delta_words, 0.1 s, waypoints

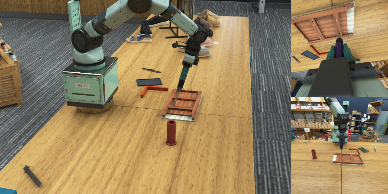R 177 701 1728, -26 96 7, -25 0 -97, 27. Camera 901, -1 43 90, 100 1 0

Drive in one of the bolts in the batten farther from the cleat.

R left 8 up 1 away 2 cw 1 close 27
